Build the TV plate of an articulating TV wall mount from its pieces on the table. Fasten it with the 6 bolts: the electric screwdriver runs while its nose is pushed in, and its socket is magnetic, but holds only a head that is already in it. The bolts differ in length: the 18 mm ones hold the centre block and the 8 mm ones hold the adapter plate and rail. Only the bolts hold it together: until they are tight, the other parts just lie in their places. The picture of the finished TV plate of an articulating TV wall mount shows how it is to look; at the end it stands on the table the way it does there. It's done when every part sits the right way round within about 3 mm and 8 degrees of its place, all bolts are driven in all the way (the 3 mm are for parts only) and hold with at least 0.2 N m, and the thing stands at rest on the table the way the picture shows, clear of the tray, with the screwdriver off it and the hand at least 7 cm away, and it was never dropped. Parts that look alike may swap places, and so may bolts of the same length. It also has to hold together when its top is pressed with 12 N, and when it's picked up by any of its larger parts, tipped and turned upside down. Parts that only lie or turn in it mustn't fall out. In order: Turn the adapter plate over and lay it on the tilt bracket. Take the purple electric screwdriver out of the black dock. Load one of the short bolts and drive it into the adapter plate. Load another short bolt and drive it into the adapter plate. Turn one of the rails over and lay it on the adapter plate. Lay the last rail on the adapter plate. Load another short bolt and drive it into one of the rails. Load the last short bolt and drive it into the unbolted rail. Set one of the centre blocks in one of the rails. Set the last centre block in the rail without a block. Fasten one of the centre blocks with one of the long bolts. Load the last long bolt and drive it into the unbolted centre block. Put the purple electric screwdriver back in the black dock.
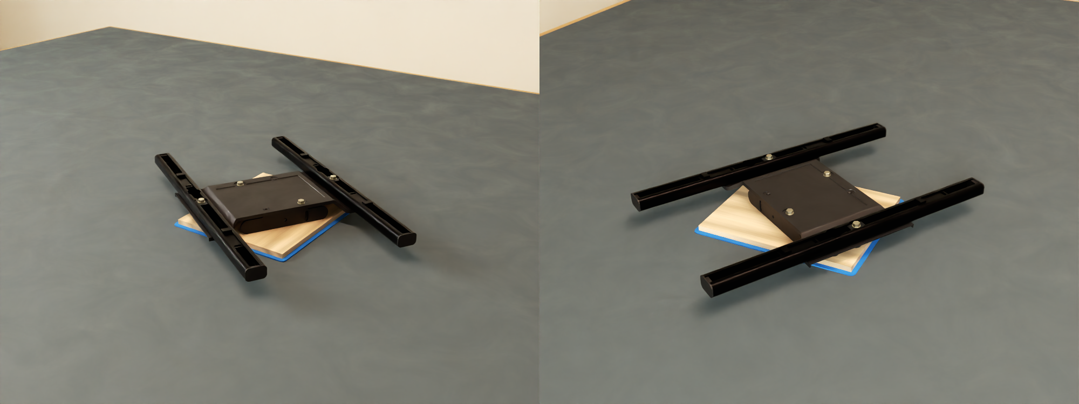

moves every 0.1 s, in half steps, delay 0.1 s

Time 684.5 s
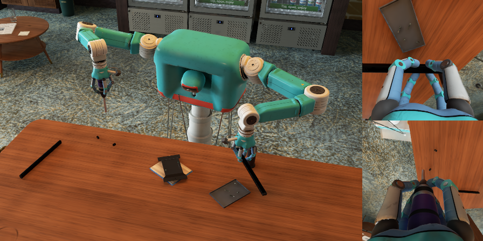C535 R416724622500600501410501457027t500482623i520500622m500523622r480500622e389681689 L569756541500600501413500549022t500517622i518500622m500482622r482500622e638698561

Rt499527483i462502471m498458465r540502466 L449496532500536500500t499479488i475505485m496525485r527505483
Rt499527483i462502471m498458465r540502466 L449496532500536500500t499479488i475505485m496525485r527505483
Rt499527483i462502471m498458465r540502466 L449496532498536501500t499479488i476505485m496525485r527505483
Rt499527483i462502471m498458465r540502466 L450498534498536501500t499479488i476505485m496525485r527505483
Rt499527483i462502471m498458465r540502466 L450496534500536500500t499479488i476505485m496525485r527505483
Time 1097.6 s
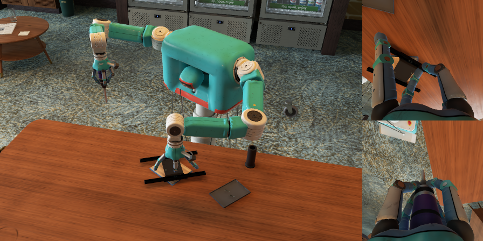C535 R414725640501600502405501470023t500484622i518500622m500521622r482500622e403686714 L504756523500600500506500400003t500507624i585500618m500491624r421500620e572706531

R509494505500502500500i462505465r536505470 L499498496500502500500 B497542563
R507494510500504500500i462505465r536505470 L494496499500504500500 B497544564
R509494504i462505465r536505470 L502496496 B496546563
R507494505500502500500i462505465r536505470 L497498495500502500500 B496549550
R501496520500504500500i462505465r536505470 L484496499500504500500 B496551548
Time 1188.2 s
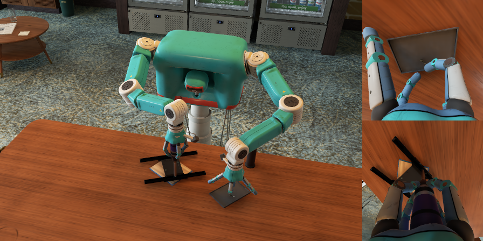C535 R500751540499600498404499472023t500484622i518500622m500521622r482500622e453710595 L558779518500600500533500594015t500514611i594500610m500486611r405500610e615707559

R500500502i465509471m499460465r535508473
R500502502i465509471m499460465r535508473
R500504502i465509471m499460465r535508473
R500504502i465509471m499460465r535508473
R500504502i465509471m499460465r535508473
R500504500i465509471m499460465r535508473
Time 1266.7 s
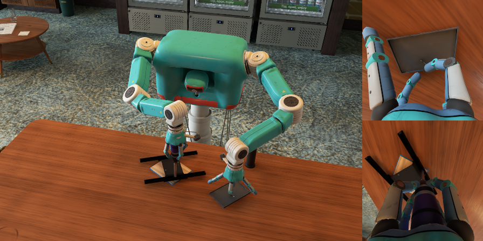C535 R500752540500600498412499452024t500484622i518500622m500521622r482500622e457718597 L558779518500600500533500594015t500514611i594500610m500486611r405500610e615707559

R499496502500494500500i462507462r533508477
R498498500500494502500i462507463r533508477
R500498500500494502500i462507463r533508477
Ri462507463r533508477
R499496502500494500500i462507463r533508477
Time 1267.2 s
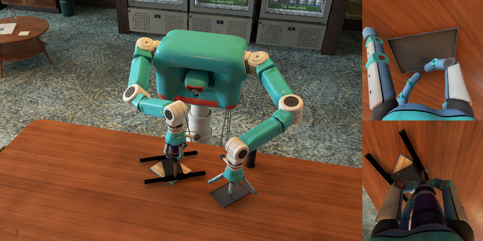C535 R500752540501600498415499448024t500484622i518500622m500521622r482500622e457718597 L558779518500600500533500594015t500514611i594500610m500486611r405500610e615707559

R500496502500494500500i462507463r533508477
R500498502499494502500i462507463r533508477
R501496504499494502500i462507463r533508477
R499496504500494500500i462507463r533508477
R499498502500496500500i462507463r533508477
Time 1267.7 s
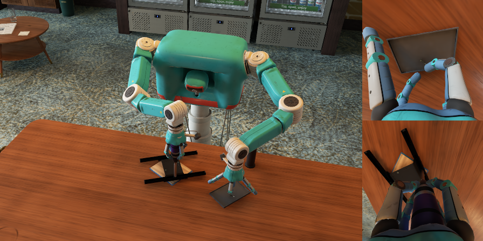C535 R500752540501600498417499444024t500484622i518500622m500521622r482500622e457718597 L558779518500600500533500594015t500514611i594500610m500486611r405500610e615707559

R499498502500496500500i462507463r533508477
R499496502500494502500i462507463r533508477
R498496500500494502500i462507463r533508477
R498498500500494502500i462507463r533508477
R498498500500494500500i462507463r533508477
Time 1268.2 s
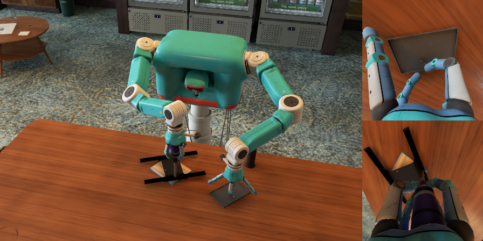C535 R500752540501600498420499440024t500484622i518500622m500521622r482500622e456718597 L558779518500600500533500594015t500514611i594500610m500486611r405500610e615707559

R498496500i462507463r533508477
R500496502499496502500i462507463r533508477
R500496502499494502500i462507463r533508477
R500498502499494502500i462507463r533508477
R500496502500494502500i462507463r533508477
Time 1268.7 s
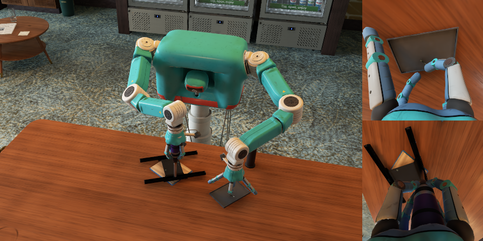C535 R500752540501600498424500436024t500484622i518500622m500521622r482500622e456717597 L558779518500600500533500594015t500514611i594500610m500486611r405500610e615707559

R499498502500494502500i462507463r533508477
R499498502498494500500i462507463r533508477
R499496502498494500500i462507463r533508477
R498498500500494502500i462507463r533508477
R500498500500496502500i462507463r533508477
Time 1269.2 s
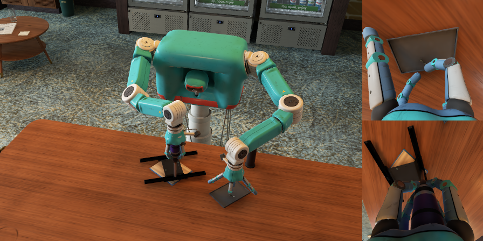C535 R500752540502600498427500431024t500484622i518500622m500521622r482500622e456718597 L558779518500600500533500594015t500514611i594500610m500486611r405500610e615707559

Ri462507463r533508477
Ri462507463r533508477
Ri462507463r533508477
Ri462507463r533508477
Ri462507463r533508477e543546514
Ri462507463r533508477
Ri462507463r533508477
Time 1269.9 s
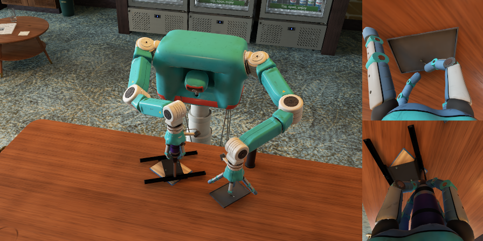C535 R500752540501600498428499430024t500484622i518500622m500521622r482500622e460721598 L558779518500600500533500594015t500514611i594500610m500486611r405500610e615707559

Ri462507463r533508477
R500498502500498500500i462507463r533508477
Ri462507463r533508477
Ri462507463r533508477
Ri462507463r533508477
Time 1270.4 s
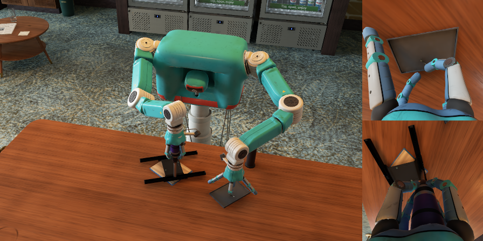C535 R500752540501600498429499430024t500484622i518500622m500521622r482500622e461723598 L558779518500600500533500594015t500514611i594500610m500486611r405500610e615707559

Ri462507463r533508477
Ri462507463r533508477
Ri462507463r533508477
Ri462507463r533508477
Ri462507463r533508477
Ri462507463r533508477
Ri462507463r533508477
Ri462507463r533508477
Ri462507463r533508477
Ri462507463r533508477
Ri462507463r533508477
Ri462507463r533508477
Ri462507463r533508477
Ri462507463r533508477
Ri462507463r533508477
Ri462507463r533508477
Ri462507463r533508477
Ri462507463r533508477
Ri462507463r533508477
Ri462507463r533508477
Ri462507463r534508477
Ri462507463r534508477
Ri462507463r534508477
Ri462507463r534508477
Ri462507463r534508477
Ri462507463r534508477
Ri462507463r534508477
Ri462507463r534508477
Ri462507463r534508477
Ri462507463r534508477
Ri462507463r534508477
Ri462507463r534508476
Ri462507463r534508476
Ri462507463r534508476
Ri462507463r534508477
Ri462507463r534508476
Ri462507463r534508476
Ri462507463r534508476
Ri462507463r534508476
Ri462507463r534508476
Ri462507463r534508476
Ri462507463r534508476
Ri462507463r534508476
Ri462507463r534508476
Ri462507463r534508476
Ri462507463r534508476
Ri462507463r534508476
Ri462507463r534508476
Ri462507463r534508476
Ri462507463r534508476
Ri462507463r534508476
Ri462507463r534508476
Ri462507463r534508476
Ri462507463r534508476
Ri462507463r534508476
Ri462507463r534508476
Ri462507463r534508476
Ri462507463r534508476
Ri462507463r534508476
Ri462507463r534508476
Ri462507463r534508476
Ri462507463r534508476
Ri462507463r534508476
Ri462507463r534508476
Ri462507463r534508476
Ri462507463r534508476
Ri462507463r534508476
Ri462507463r534508476
Ri462507463r534508476
Ri462507463r534508476
Ri462507463r534508476
Ri462507463r534508476
Ri462507463r534508476
Ri462507463r534508476
Ri462507463r534508476
Ri462507463r534508476
Ri462507463r534508476
Ri462507463r534508476
Ri462507463r534508476
Ri462507463r534508476
Ri462507463r534508476
Ri462507463r534508476
Ri462507463r534508476
Ri462507463r534508476
Ri462507463r534508476
Ri462507463r534508476
Ri462507463r534508476
Ri462507463r534508476
Ri462507463r534508476
Ri462507463r534508476
Ri462507463r534508476
Ri462507463r534508476
Ri462507463r534508476
Ri462507463r534508476
Ri462507463r534508476
Ri462507463r534508476
Ri462507463r534508476
Ri462507463r534508476
Ri462507463r534508476
Ri462507463r534508476
Ri462507463r534508476
Ri462507463r534508476
Ri462507463r534508476
Ri462507463r534508476
Ri462507463r534508476
Ri462507463r534508476
Ri462507463r534508476
Ri462507463r534508476
Ri462507463r534508476
Ri462507463r534508476
R500500502i462507463r534508476
Ri462507463r534508476
R501502504i462507463r534508476
Ri462507463r534508476
R500502502i462507463r534508476
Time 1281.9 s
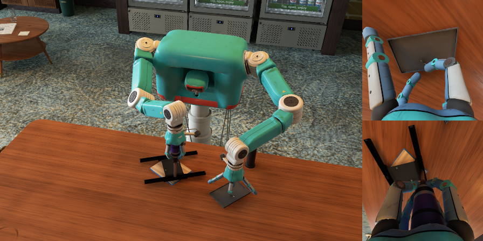C535 R500752540501600498429499430024t500484622i518500622m500521622r482500622e461723598 L558779518500600500533500594015t500514611i594500610m500486611r405500610e615707559

R500504502i462507463r534508476
Ri462507463r534508476
R500502502i462507463r534508476
Ri462507463r534508476
Ri462507463r534508476
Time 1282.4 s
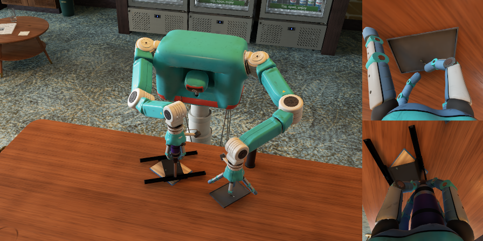C535 R500753540501600498429499430024t500484622i518500622m500521622r482500622e461723598 L558779518500600500533500594015t500514611i594500610m500486611r405500610e615707559

R499502502i462507464r534508476
Ri462507464r534508476
R500502500i462507464r534508476
R500502500i462507464r534508476
Ri462507464r534508476
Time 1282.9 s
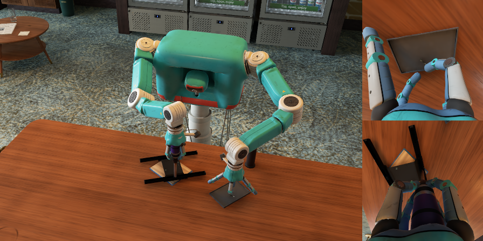C535 R500753540501600498429500430024t500484622i518500622m500521622r482500622e461723598 L558779518500600500533500594015t500514611i594500610m500486611r405500610e615707559

Ri462507463r534508475
R498502500i462507463r534508475
Ri462507464r534508476
Ri462507464r534508476
Ri462507464r534508476
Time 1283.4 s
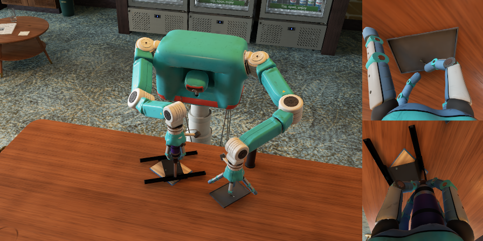C535 R500753540501600498429500430024t500484622i518500622m500521622r482500622e461723598 L558780518500600500533500594015t500514611i594500610m500486611r405500610e615707559

Ri462507464r534508476e525520510
Ri462507464r534508476
Ri462507464r534508476
Ri462507463r534508475
Ri462507463r534508475
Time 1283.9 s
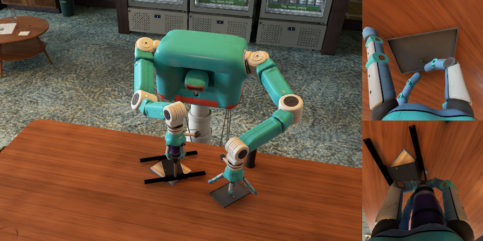C535 R500753540502600498429500429024t500484622i518500622m500521622r482500622e465726599 L558780518500600500533500594015t500514611i594500610m500486611r405500610e615707559

Ri462507464r534508476
Ri462507464r534508476
Ri462507463r534508475
Ri462507463r534508475
Ri462507463r534508475
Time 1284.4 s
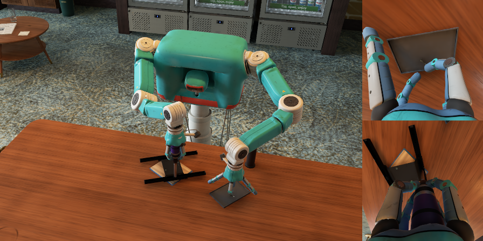C535 R500753540501600498429500430024t500484622i518500622m500521622r482500622e465726599 L558780518500600500533500594015t500514611i594500610m500486611r405500610e615707559

Ri462507463r534508475
Ri462507463r534508475
Ri462507463r534508475
Ri462507463r534508475
Ri462507463r534508475
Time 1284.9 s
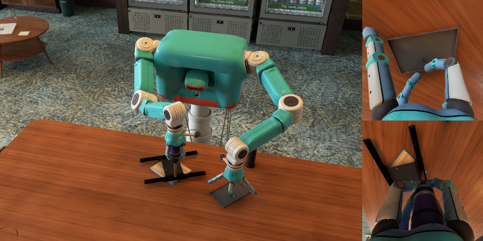C535 R500753540501600498429500430024t500484622i518500622m500521622r482500622e465726599 L558780518500600500533500594015t500514611i594500610m500486611r405500610e615707559

Ri462507463r534508475
Ri462507463r534508475
Ri462507463r534508475
Ri462507463r534508475
Ri462507463r534508475
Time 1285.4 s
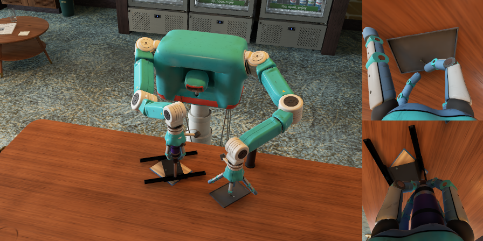C535 R500753540501600498429500430024t500484622i518500622m500521622r482500622e465726599 L558780518500600500533500594015t500514611i594500610m500486611r405500610e615707559

Ri462507463r534508475
Ri462507463r534508475
Ri462507463r534508475
Ri462507463r534508475
Ri462507463r534508475
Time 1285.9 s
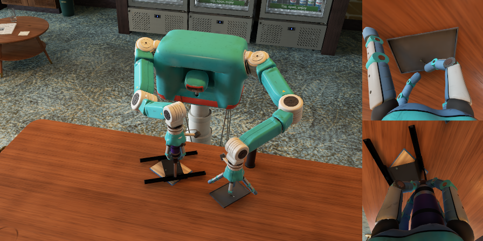C535 R500753540501600498429500430024t500484622i518500622m500521622r482500622e465726599 L558780518500600500533500594015t500514611i594500610m500486611r405500610e615707559

Ri462507463r534508475
Ri462507463r534508475
Ri462507463r534508475
Ri462507463r534508475
Ri462507463r534508475
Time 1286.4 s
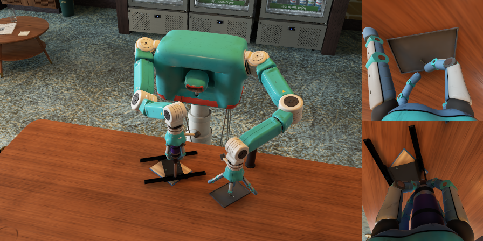C535 R500753540501600498429500430024t500484622i518500622m500521622r482500622e465726599 L558780518500600500533500594015t500514611i594500610m500486611r405500610e615707559

Ri462507463r534508475
Ri462507463r534508475
Ri462507463r534508475
Ri462507463r534508475
Ri462507464r534508475
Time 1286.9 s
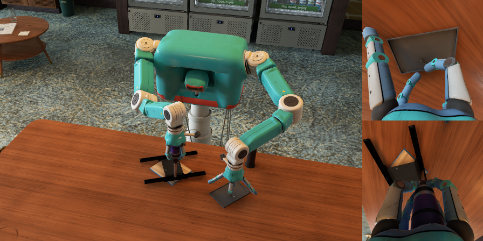C535 R500753540501600498429500430024t500484622i518500622m500521622r482500622e465726599 L558780518500600500533500594015t500514611i594500610m500486611r405500610e615707559

Ri462507464r534508475
Ri462507464r534508475
Ri462507464r534508475
Ri462507464r534508475
Ri462507464r534508475
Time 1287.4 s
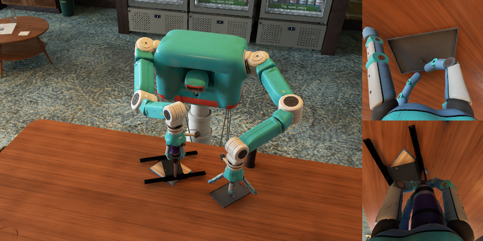C535 R500753540501600498429500430024t500484622i518500622m500521622r482500622e465726599 L558780518500600500533500594015t500514611i594500610m500486611r405500610e615707559

Ri462507464r534508475
Ri462507464r534508475
Ri462507464r534508475
Ri462507464r534508475
Ri462507464r534508475
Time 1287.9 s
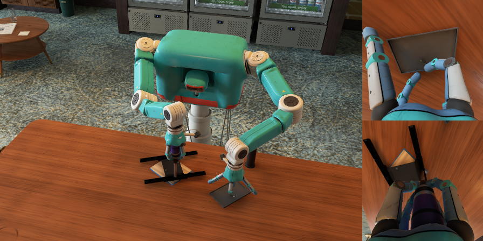C535 R500753540501600498429500430024t500484622i518500622m500521622r482500622e465726599 L558780518500600500533500594015t500514611i594500610m500486611r405500610e615707559

Ri462507464r534508475
Ri462507464r534508475
Ri462507464r534508475
Ri462507464r534508475
Ri462507464r534508475
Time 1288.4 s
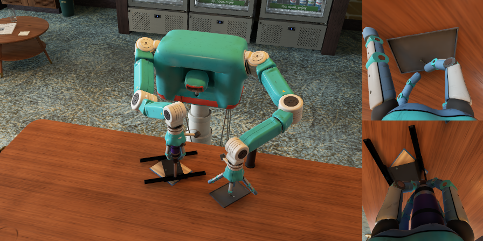C535 R500753540501600498429500430024t500484622i518500622m500521622r482500622e465726599 L558780518500600500533500594015t500514611i594500610m500486611r405500610e615707559

Ri462507464r534508475
Ri462507464r534508475
Ri462507464r534508475
Ri462507464r534508475
Ri462507464r534508475
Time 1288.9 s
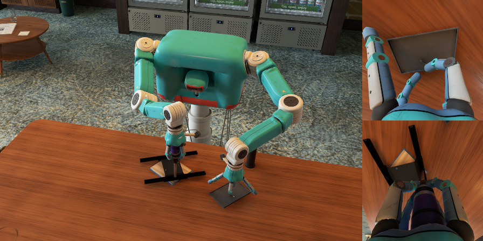C535 R500753540501600498429500430024t500484622i518500622m500521622r482500622e465726599 L558780518500600500533500594015t500514611i594500610m500486611r405500610e615707559

Ri462507464r534508475
Ri462507464r534508475
Ri462507464r534508475
Ri462507464r534508475
Ri462507464r534508475
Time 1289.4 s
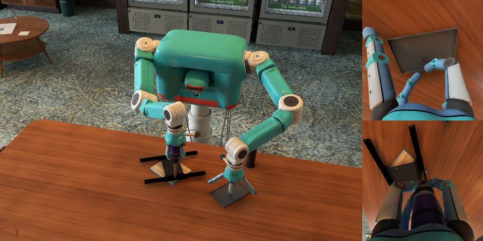C535 R500753540501600498429500430024t500484622i518500622m500521622r482500622e465726599 L558780518500600500533500594015t500514611i594500610m500486611r405500610e615707559

Ri462507464r534508475
Ri462507464r534508475
Ri462507464r534508475
Ri462507464r534508475
Ri462507464r534508475
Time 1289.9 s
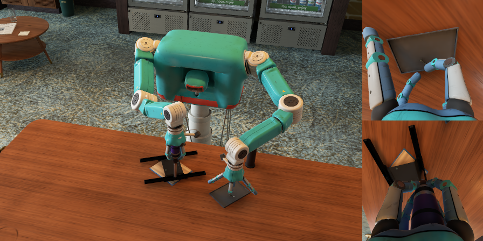C535 R500753540501600498429500430024t500484622i518500622m500521622r482500622e465726599 L558780518500600500533500594015t500514611i594500610m500486611r405500610e615707559

Ri462507464r534508475
Ri462507464r534508475
Ri462507464r534508475
Ri462507464r534508475
Rt500521486i462507464r534508475
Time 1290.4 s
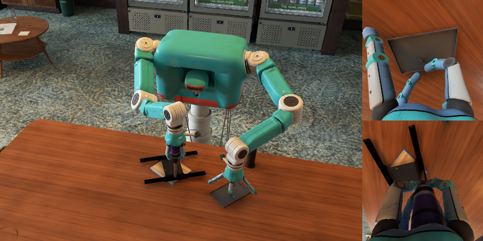C535 R500753540501600498429500430024t500484622i518500622m500521622r482500622e465726599 L558780518500600500533500594015t500514611i594500610m500486611r405500610e615707559

Ri462507464r534508475
Ri462507464r534508475
Ri462507464r534508475
Ri462507464r534508475
Ri462507464r534508475
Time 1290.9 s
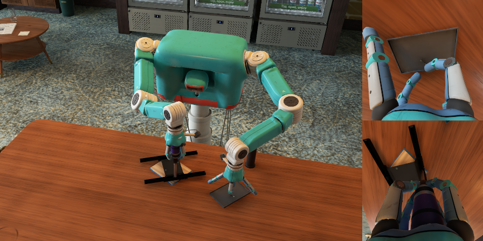C535 R500753540501600498429500430024t500484622i518500622m500521622r482500622e465726599 L558780518500600500533500594015t500514611i594500610m500486611r405500610e615707559

Ri462507464r534508475
Ri462507464r534508475
Ri462507464r534508475
Ri462507464r534508475
Ri462507464r534508475
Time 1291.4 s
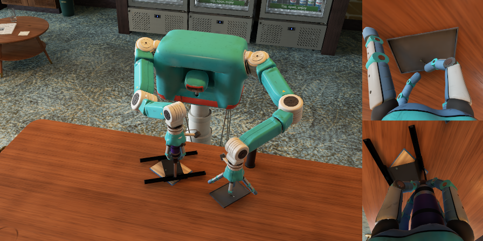C535 R500753540501600498429500430024t500484622i518500622m500521622r482500622e465726599 L558780518500600500533500594015t500514611i594500610m500486611r405500610e615707559

Ri462507464r534508475
Ri462507464r534508475
Ri462507464r534508475
Ri462507464r534508475
Ri462507464r534508475
